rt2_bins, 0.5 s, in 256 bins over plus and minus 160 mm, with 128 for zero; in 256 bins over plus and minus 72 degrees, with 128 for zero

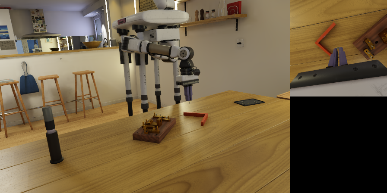R 662 -220 120, 9 -3 -100, 4 -100 3, 6. Base. Camera 1423 -922 399, -84 49 -24, 52 85 -7

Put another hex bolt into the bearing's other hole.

0 117 40 123 130 106 69 240 128 128 128
